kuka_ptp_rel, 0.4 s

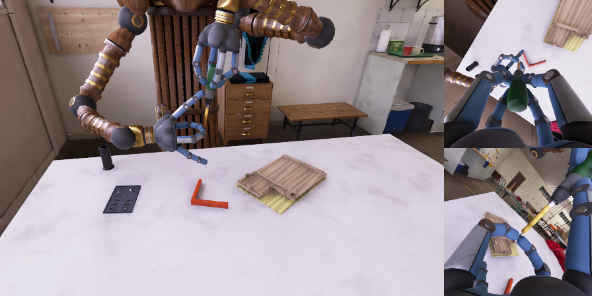R joints 65 41 -94 101 128 -55 5, 599 8 223, 0 100 2, 100 0 0, 1, tips 0 -10 163, 136 0 166, 0 11 162, -133 0 167. L joints 35 86 -70 113 96 -98 -10, 598 34 398, 0 -21 -98, -3 98 -21, 30, tips 0 25 178, 25 0 179, 0 -24 178, -24 0 178. Torso joints 336. Base. Camera 1467 -108 629, -86 18 -48, 19 98 1

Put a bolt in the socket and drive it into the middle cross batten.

R: PTP_REL {A1 0.05, A2 0.01, A3 0.00, A4 0.01, A5 0.01, A6 -0.04, A7 0.00}
R: GRIP(3.6)
R: SET_thumb({thumb_x 0.0, thumb_y -1.2, thumb_z 0.0})
R: SET_index({index_x 6.4, index_y 0.0, index_z -4.7})
R: SET_ring({ring_x -8.1, ring_y 0.0, ring_z -6.1})
L: GRIP(14.7)
L: SET_thumb({thumb_x 0.0, thumb_y -0.9, thumb_z 0.5})
